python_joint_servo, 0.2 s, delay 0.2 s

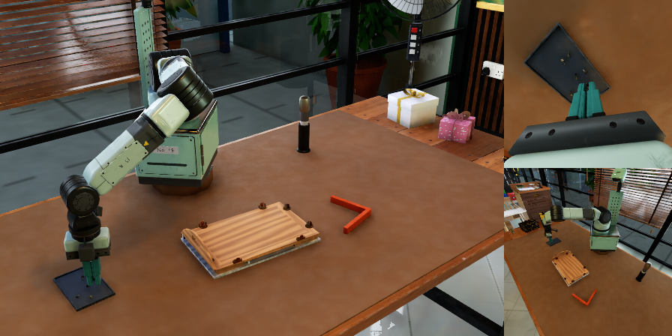R joints 63 79 -56 87 -105 -57 109, -64 -566 41, 0 0 -100, 95 31 0, 6. Camera 485 -1601 875, -14 88 -45, 99 15 -2
arm.servo_j([1.106, 1.373, -0.973, 1.523, -1.839, -0.995, 1.911])
arm.gripper.move(0.006)

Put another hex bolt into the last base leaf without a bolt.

arm.servo_j([0.936, 1.203, -1.012, 1.747, -1.894, -0.992, 1.754])
arm.gripper.move(0.003)
